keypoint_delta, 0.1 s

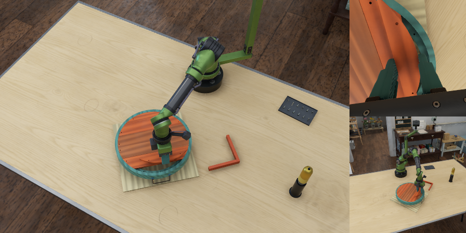R -47 1354 741, 3 100 -7, 22 -7 -97, 35. Camera 1468, 0 83 56, 100 1 0

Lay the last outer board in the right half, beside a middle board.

R498500501503499487498501511
